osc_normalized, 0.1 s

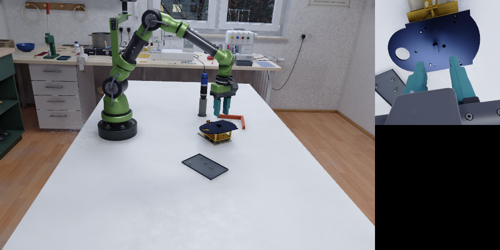R 440 -72 135, 1 -1 -100, 89 46 0, 35. Camera 222 -1189 571, 7 91 -41, 100 -5 4

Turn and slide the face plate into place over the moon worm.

[0.001, -0.009, -0.026, 0.000, 0.000, 0.000, 0.26]
